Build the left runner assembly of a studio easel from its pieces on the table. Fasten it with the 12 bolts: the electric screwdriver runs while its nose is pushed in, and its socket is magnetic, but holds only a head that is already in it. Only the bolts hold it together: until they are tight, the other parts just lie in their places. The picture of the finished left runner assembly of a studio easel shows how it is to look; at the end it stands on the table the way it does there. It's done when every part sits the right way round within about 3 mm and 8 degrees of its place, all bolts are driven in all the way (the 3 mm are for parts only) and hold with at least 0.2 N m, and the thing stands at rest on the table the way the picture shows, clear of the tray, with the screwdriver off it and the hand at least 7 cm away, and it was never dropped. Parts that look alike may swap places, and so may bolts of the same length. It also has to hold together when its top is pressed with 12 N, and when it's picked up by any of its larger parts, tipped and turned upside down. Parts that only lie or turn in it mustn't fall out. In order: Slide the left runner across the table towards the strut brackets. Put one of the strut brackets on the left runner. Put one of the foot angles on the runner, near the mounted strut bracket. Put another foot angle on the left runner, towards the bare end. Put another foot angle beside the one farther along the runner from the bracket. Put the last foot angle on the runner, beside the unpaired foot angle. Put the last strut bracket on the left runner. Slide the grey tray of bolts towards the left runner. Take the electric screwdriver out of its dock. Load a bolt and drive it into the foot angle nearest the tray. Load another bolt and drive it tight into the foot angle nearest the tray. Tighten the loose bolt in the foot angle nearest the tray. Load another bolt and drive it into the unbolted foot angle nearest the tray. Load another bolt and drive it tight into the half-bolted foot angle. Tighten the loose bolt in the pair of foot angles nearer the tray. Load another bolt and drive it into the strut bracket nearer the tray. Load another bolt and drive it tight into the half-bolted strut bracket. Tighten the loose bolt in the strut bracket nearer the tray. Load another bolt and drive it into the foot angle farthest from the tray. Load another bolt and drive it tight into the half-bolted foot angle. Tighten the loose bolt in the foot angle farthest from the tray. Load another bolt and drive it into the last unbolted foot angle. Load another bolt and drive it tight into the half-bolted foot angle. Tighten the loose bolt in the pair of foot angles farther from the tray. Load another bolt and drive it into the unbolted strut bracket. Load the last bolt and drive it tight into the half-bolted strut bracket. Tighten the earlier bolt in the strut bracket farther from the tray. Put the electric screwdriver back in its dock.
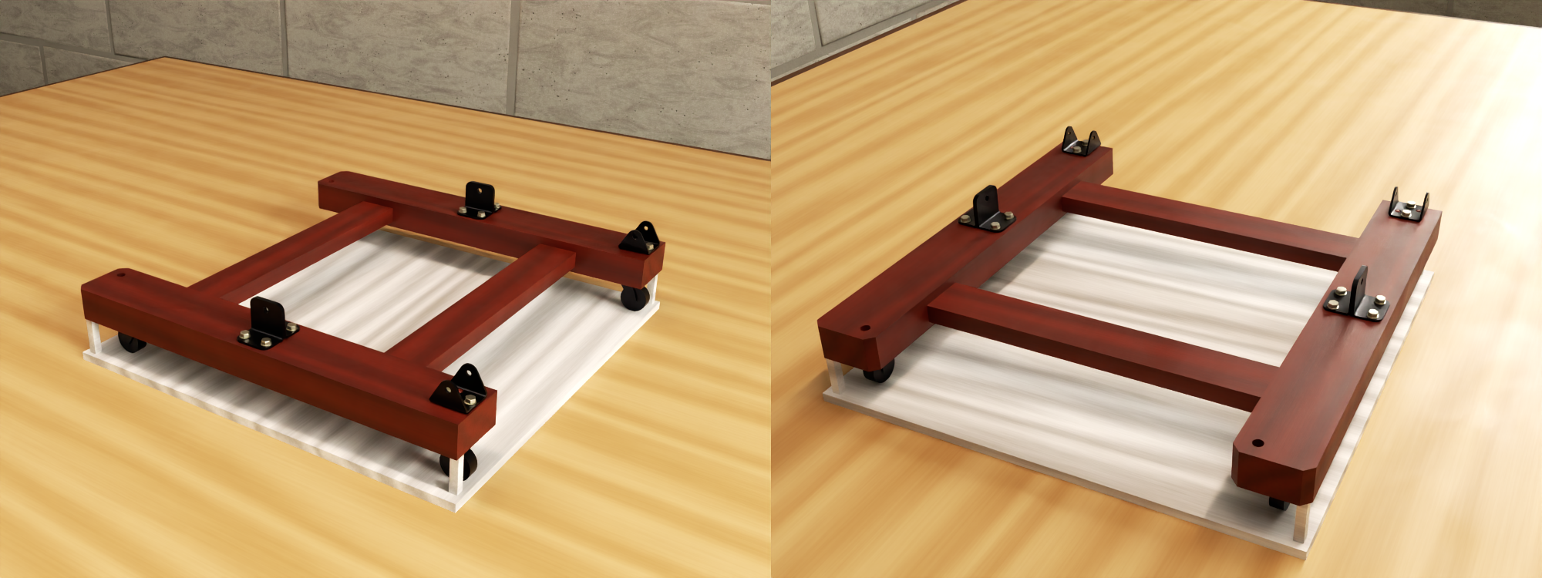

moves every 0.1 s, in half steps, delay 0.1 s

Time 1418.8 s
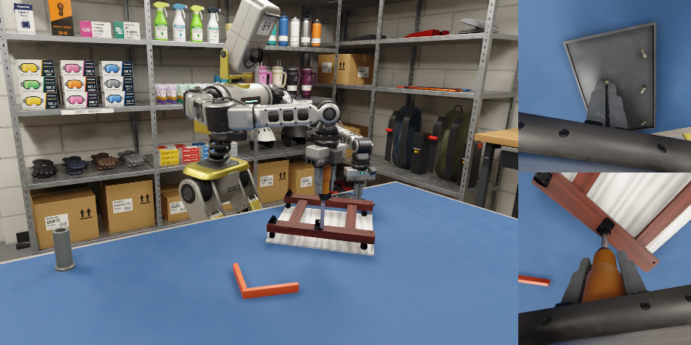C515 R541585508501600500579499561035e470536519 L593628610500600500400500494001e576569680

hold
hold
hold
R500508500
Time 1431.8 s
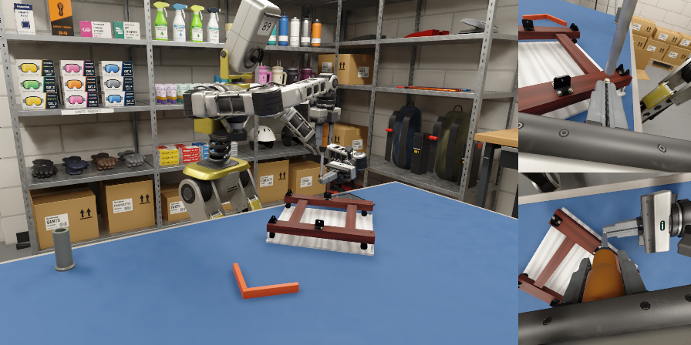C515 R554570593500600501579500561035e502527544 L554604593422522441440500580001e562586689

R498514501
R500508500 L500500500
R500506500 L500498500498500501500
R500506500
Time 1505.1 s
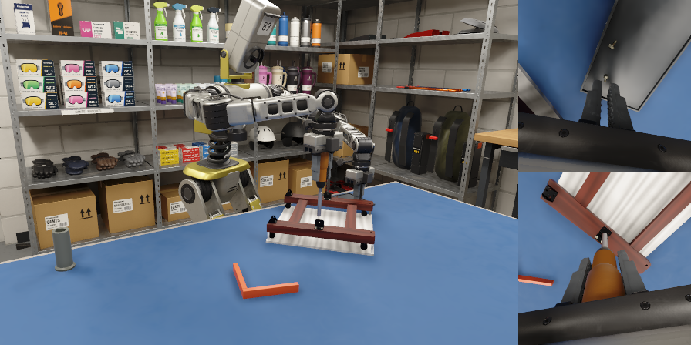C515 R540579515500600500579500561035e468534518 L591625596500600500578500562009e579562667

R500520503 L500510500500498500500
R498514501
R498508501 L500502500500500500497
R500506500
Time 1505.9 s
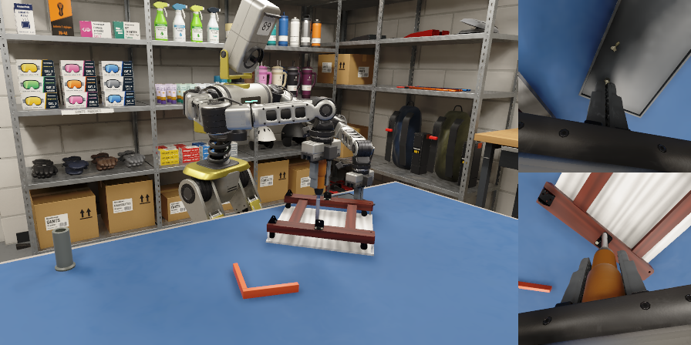C515 R539584516500600501579499561035e467537518 L591628596500600500577500563001e578563666

R500510500
R499512498
hold
R500508500
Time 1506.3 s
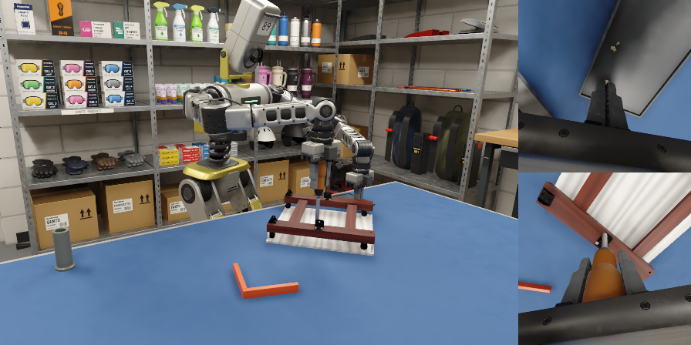C515 R539585515500600500579500561035e467537518 L591628596500600500577500563001e578563666

R500508500
hold
hold
R499508498
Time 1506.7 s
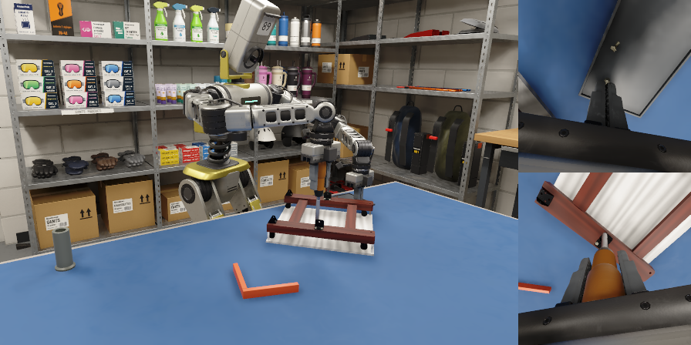C515 R539585516500600500579499561035e467537518 L591628596500600500577500563001e578563666

hold
hold
hold
hold
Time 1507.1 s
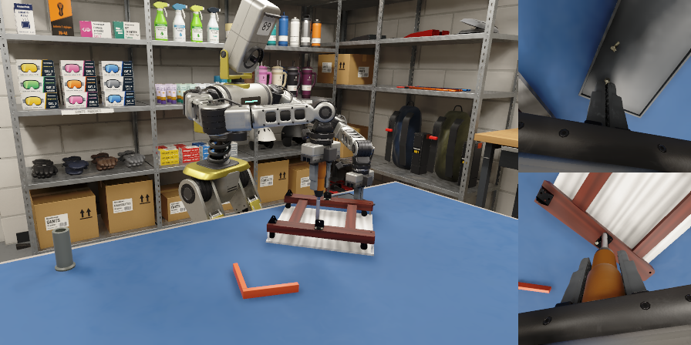C515 R539585515501600500579500561035e467537518 L591628596500600500577500563001e579563666

hold
hold
hold
hold
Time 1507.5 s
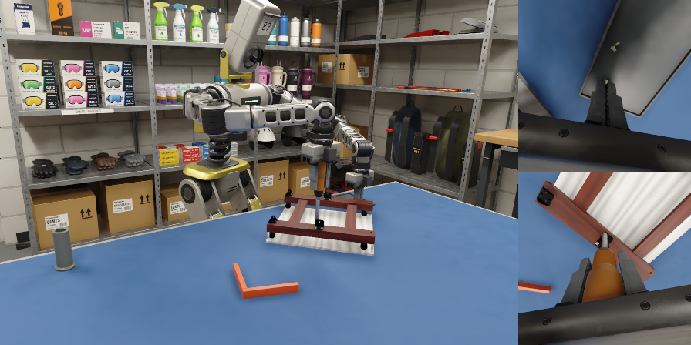C515 R539586515500600500579500561035e467537518 L591628596501600500577500563001e579563666

R501510502
hold
R501510502
hold
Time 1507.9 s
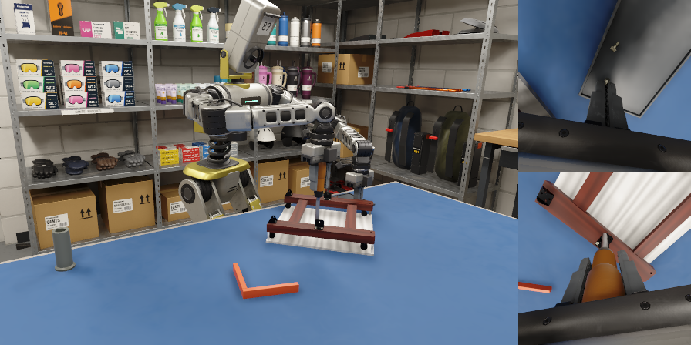C515 R539586515500600500579500561035e467537518 L591628596501600500577500563001e579563666

hold
hold
hold
hold
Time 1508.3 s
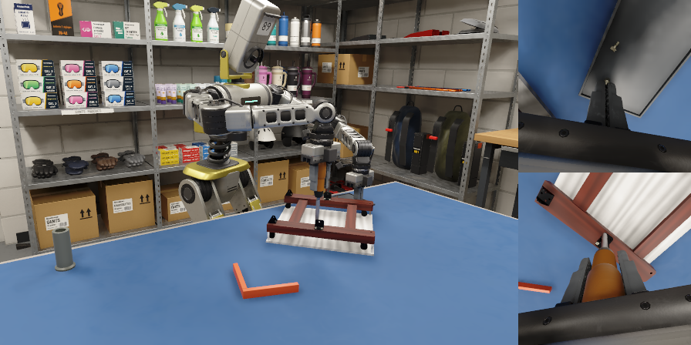C515 R539586515500600500579500561035e467537518 L591628596500600500577500563001e579563666

hold
hold
R500504500
R500502500
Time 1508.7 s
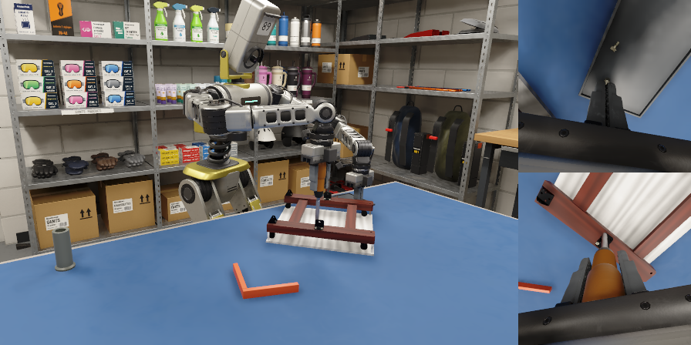C515 R539586515500600500579500561035e467537518 L590628596500600500577500563001e579563666

R500500500
hold
R500502500
hold
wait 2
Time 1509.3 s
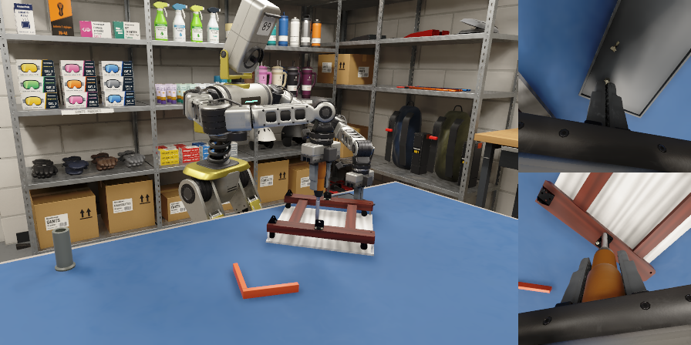C515 R539585515500600500579500561035e467537518 L590628596500600500577500563001e579563666

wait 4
L500500500
R501498502 L500494500
R501492502 L498484501501498502500
R501482502 L493472501504494505500
R501470502 L486468502508486509500e505482488
R501462507 L476468503514472519500
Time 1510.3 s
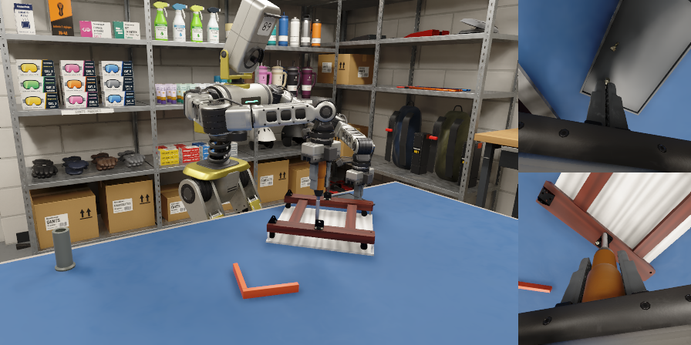C515 R539584515500600500579500561035e467537518 L590625596499600502576500565001e579562666

R503462519 L467472505521462530500
R509466537e508480503 L457476506524452537500
R513472560 L449480505526446541500
R515480585 L446482502521444545500
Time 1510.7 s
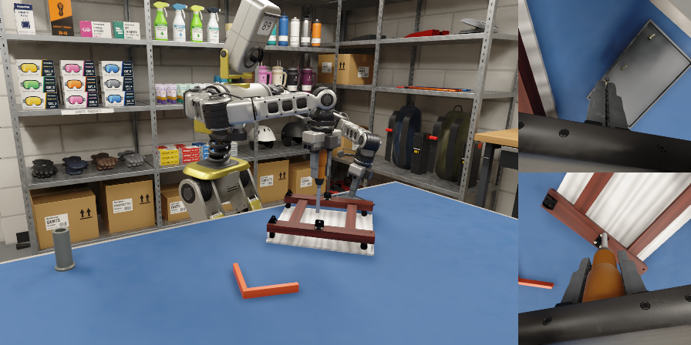C515 R540577520500600500579500561035e469533518 L583618597476596513555502584001e578559660

R517486599 L446482499515444548500
R517486605 L449478497511444549500
R516486603 L449478497507446550500
R517488602 L449478494499446551500
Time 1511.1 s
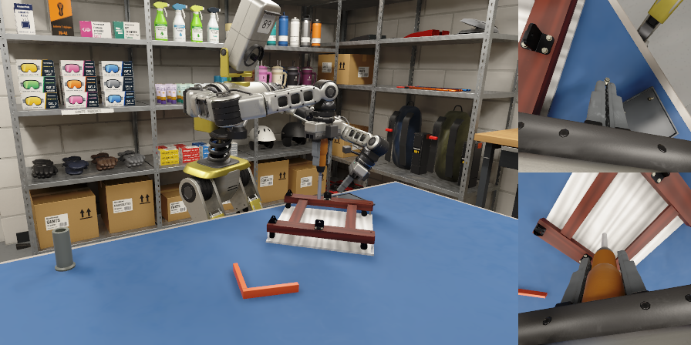C515 R544573540500600500579500561035e475531521 L571614597439579506514502599001e576564660

R520488602 L451476490494444551500e490550570
R518486603e550486536 L454474487488444550500
R517484605 L458474486484446549500
R518486603 L465474488483450541500e464538577
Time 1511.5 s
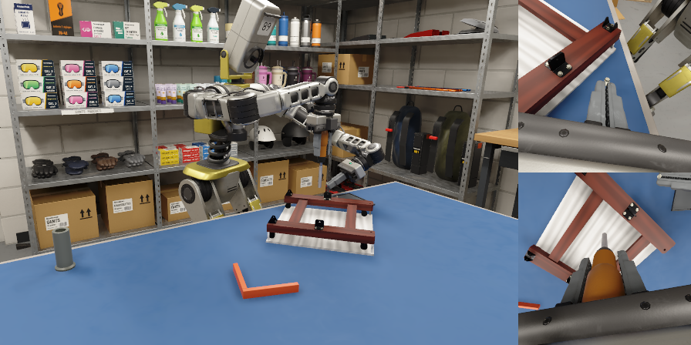C515 R548571563500600500579500561035e486530528 L560608595418550473470502596001e573575674

R520490599 L474478491485458534500
R519492592 L482488495488472523500
R516492579 L489494496492484512500
R509492556 L496496498497492505500
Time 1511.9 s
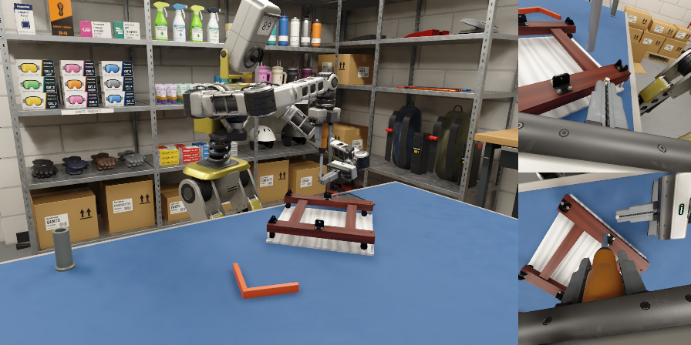C515 R552568585500600500579500561035e498526539 L554604593421524444442500582001e566582689

R505496533
R502498514
hold
hold
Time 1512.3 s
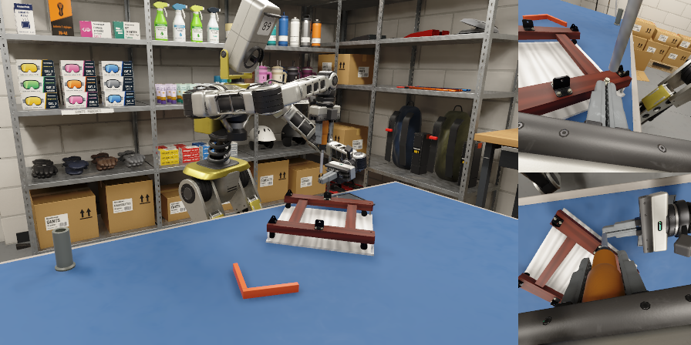C515 R554568594500600500579500561035e502526544 L553603593422522441439499579001e565583690

hold
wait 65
R500500500
R499506498
R497512497
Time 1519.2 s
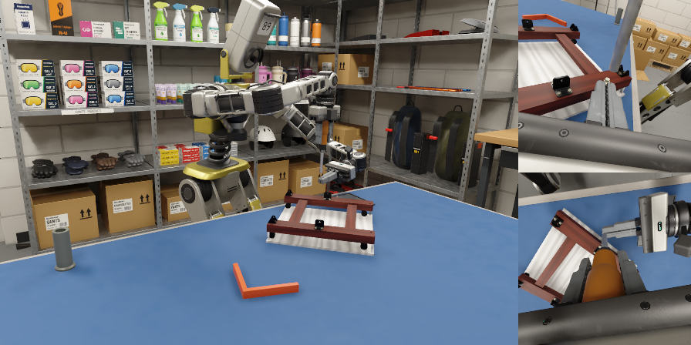C515 R554568594500600501579500561035e502526544 L553603593422522441439500579001e565583690

R497514497
R499516496
R500514497
R502510499
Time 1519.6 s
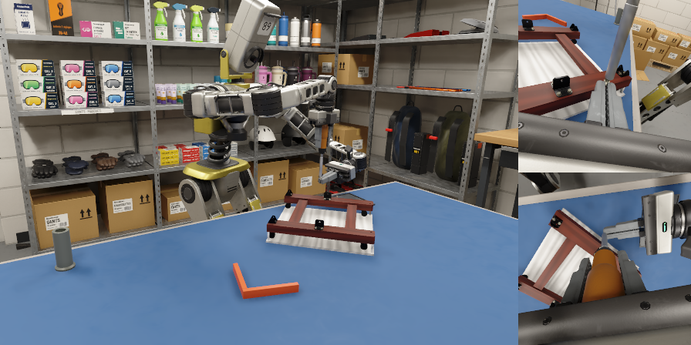C515 R553571593500600501579500561035e502527543 L553603593422522441439500579001e565583690

R500508500
R500508500 L500496500
R500508500
hold
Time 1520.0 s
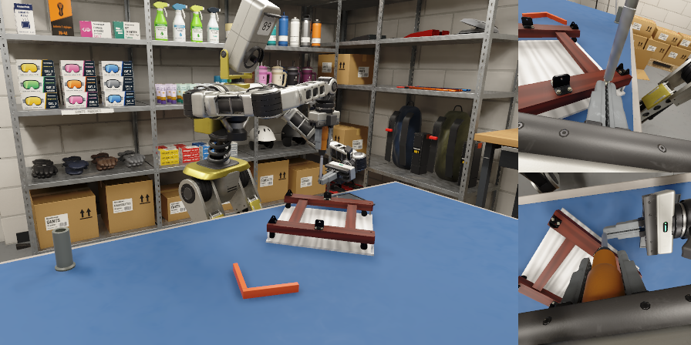C515 R554572593500600501579500561035e502528543 L553604593423523441439499579001e565583690

R500508500
hold
R500508500
R500508500
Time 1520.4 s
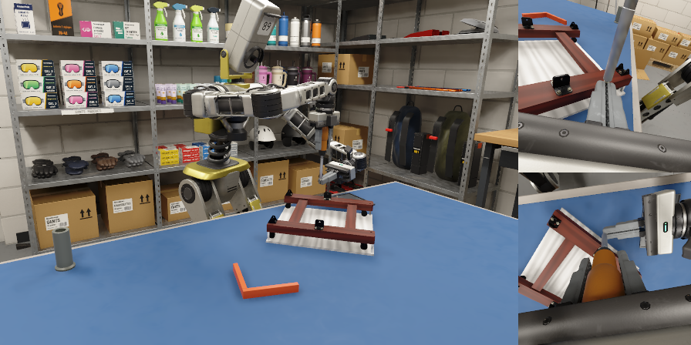C515 R554573593500600501579500561035e502528543 L553604593422523441439499579001e565583690

R499510498
R500510500
R500510500
hold
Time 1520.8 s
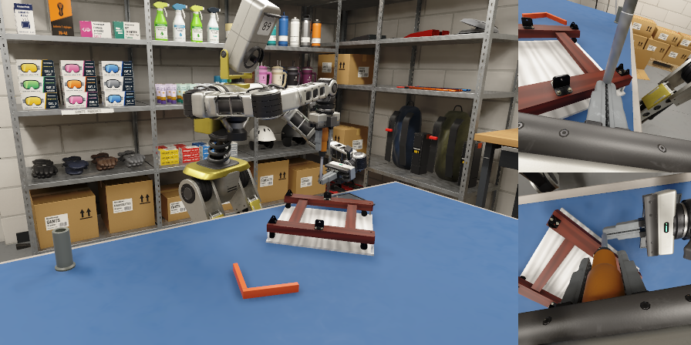C515 R554574593500600501579500561035e502529543 L553604593423523441439499579001e565583690

R499506498
R499500498
R500498500
R501498502
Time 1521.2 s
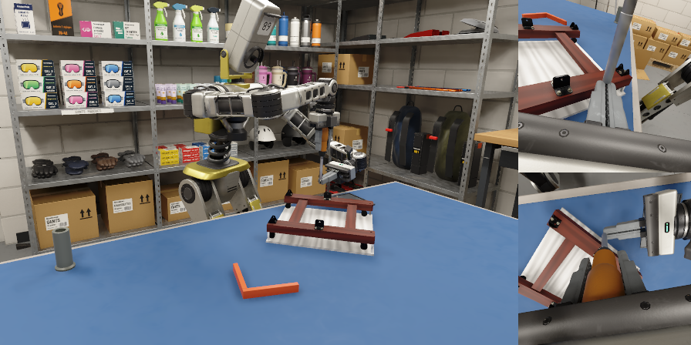C515 R554573593500600501579500561035e502529543 L553604593422522441439500580001e565583690

R501500502
hold
R500502500
hold
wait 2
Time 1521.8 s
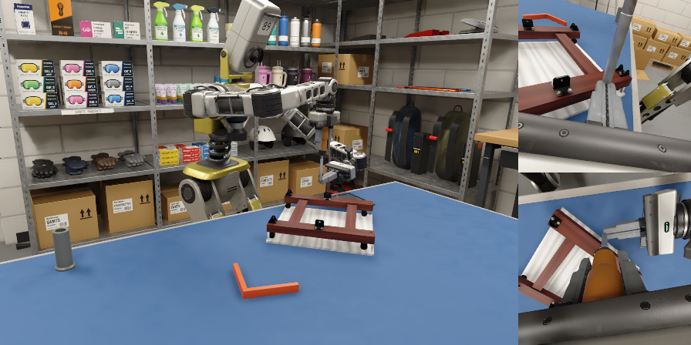C515 R554573593500600501579500561035e502528543 L553603593422522441439500579001e565583690

hold
hold
hold
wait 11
L500498500498500501514
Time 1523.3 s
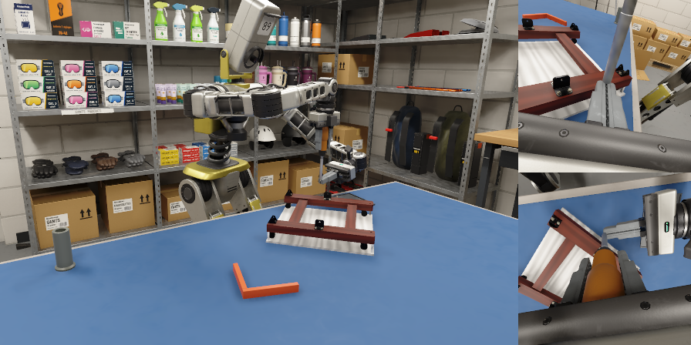C515 R554573593499600501579500561035e502528543 L553604593422522441439500579001e565583690

L500498500498500501509
hold
hold
hold
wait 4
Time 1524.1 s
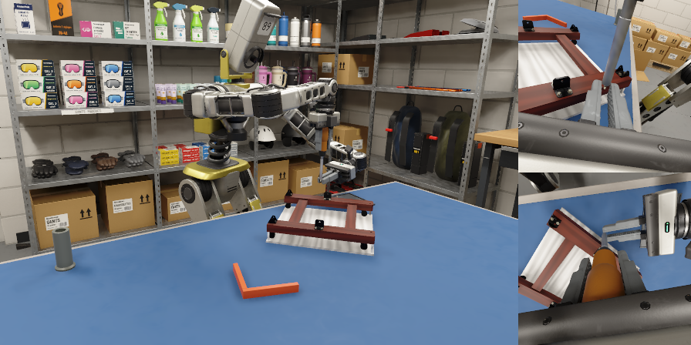C515 R554573593500600501579500561035e502529543 L553603593422521441439500579010e565583690

R500496500
R500492500
R498486501
R500482503
R500482503
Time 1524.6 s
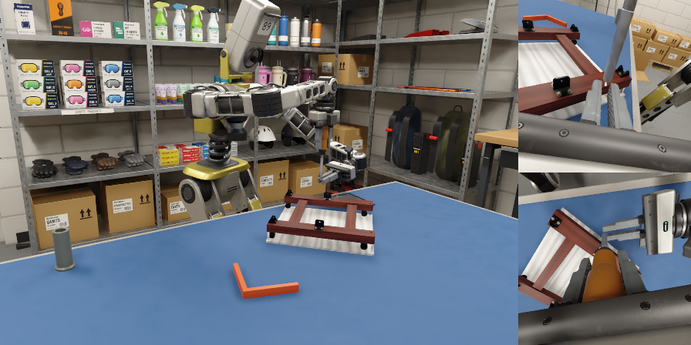C515 R554571593500600501579500561035e502528543 L553603593422521441439500579010e565583690

R500482500
R499486498
R500490500
hold
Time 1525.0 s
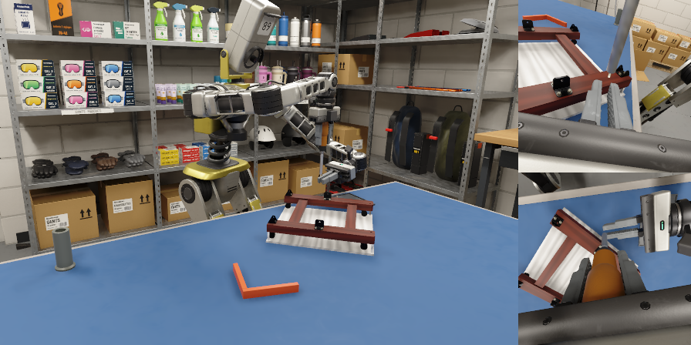C515 R554568593500600501579500561035e502526544 L553603593422521441439500579010e565583690

hold
R500498500
hold
hold
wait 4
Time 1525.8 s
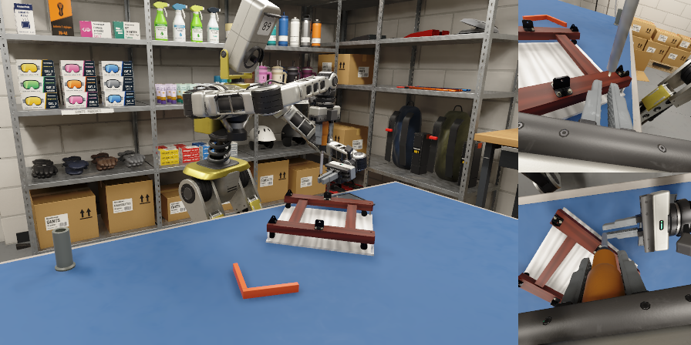C515 R554568593500600501579500561035e502526544 L553603593422521441439500579010e565583690

hold
hold
hold
hold
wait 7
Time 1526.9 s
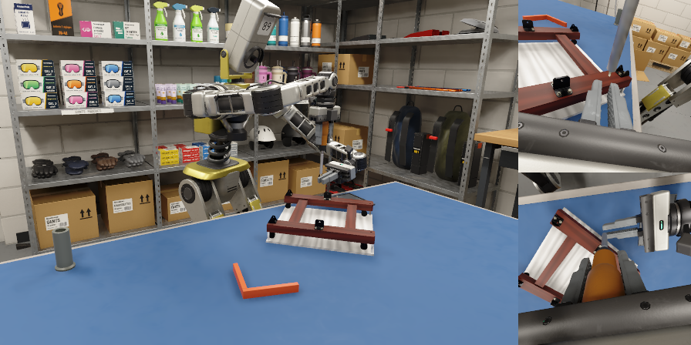C515 R554568593500600501579500561035e502526544 L553603593422521441439500579010e565583690

hold
hold
hold
hold
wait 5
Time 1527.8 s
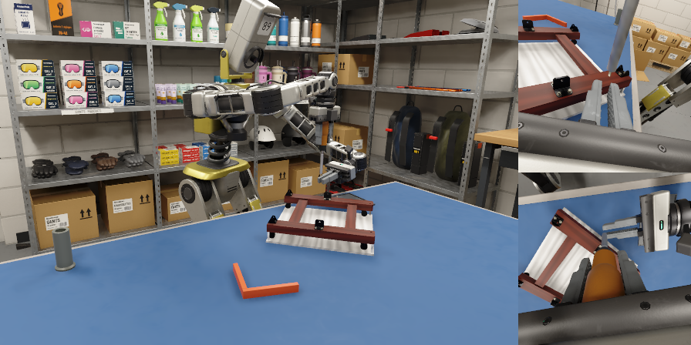C515 R554568593500600501579500561035e502526544 L553603593422521441439500579010e565583690

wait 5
R499498496 L501500502
R498500486 L509498508500502497500
R496502471 L519500513505504493500
R495504449 L530508519511506482500
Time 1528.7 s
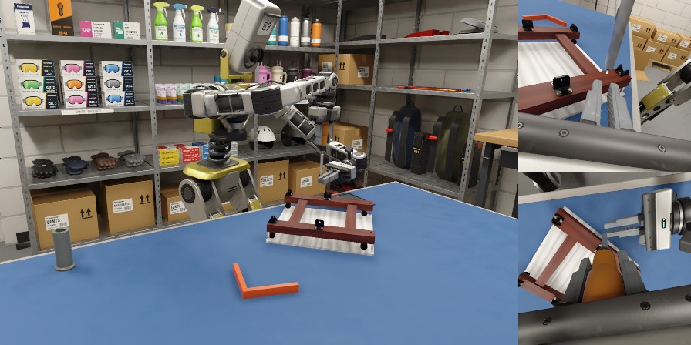C515 R554568592500600501579500561035e501526543 L554603594422522441440500580010e565582690

R495504427 L538518525521512469505
R493502413 L544526526530518455500
R492502406 L547534523535522443500
R490504403 L550538520537524433500
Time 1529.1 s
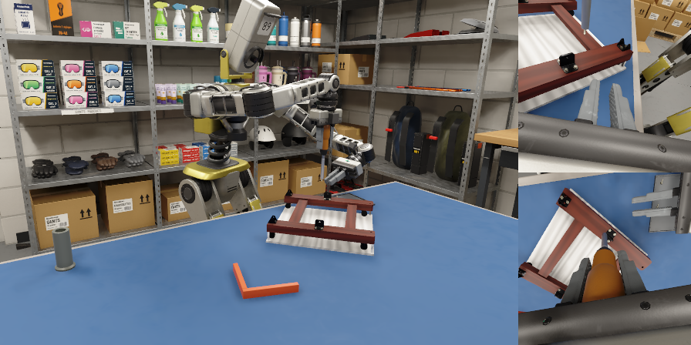C515 R552569577500600501579500561035e494527535 L562607599425547453447501585015e571575689

R490506403 L552538521535524430500
R490508400 L554538519530524428500
R491508399 L554536519528524428500
R490506400 L553528518524522434500
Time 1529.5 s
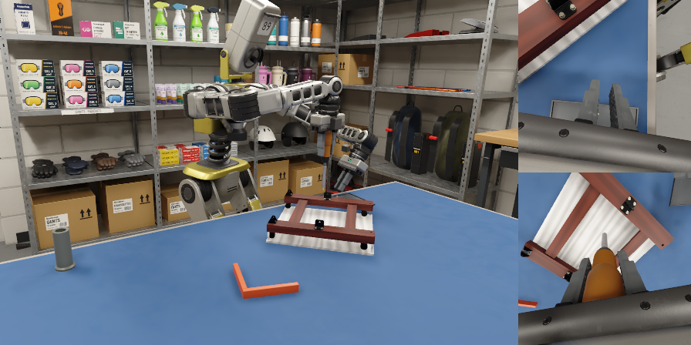C515 R550571555500600501579500561035e485529527 L574615603456588482465501594015e577567682

R488504401 L544520514519520443500
R490506403 L532514509511514458500
R492508403 L518508505506508476500e505490496
R491510404 L508504503502504490500
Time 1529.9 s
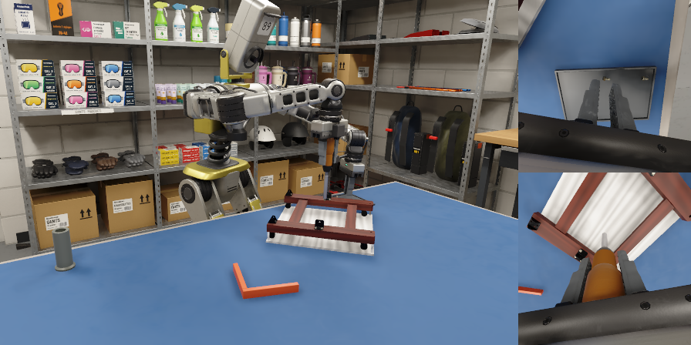C515 R547573533500600501579500561035e477530522 L583620606496600499479500598015e579563679

R490510416
R493512434 L500500500
R497512457
R500508479
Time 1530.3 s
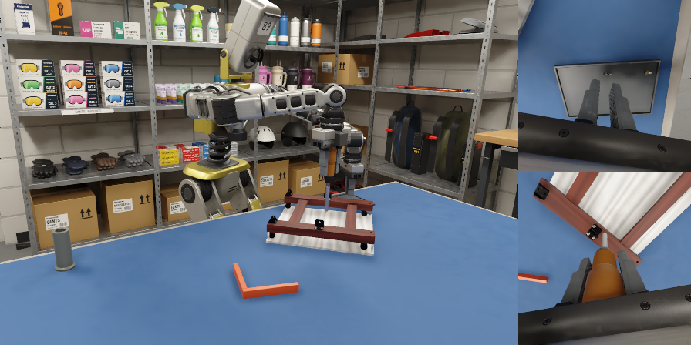C515 R545575514500600501579500561035e474531521 L585621607500600500481500598015e579562678

R499504493
hold
hold
hold
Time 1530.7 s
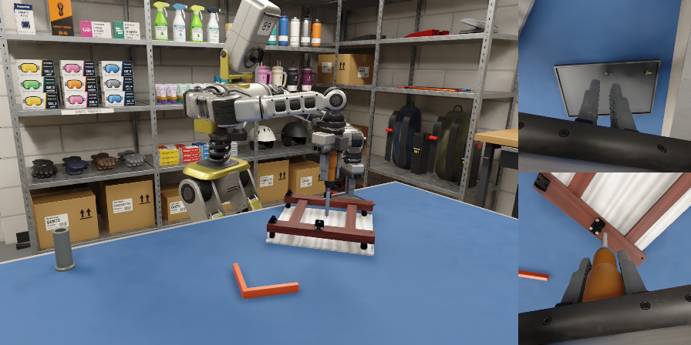C515 R545577511500600500579500561035e474532521 L585621607500600500481500598015e579562678

hold
hold
hold
hold
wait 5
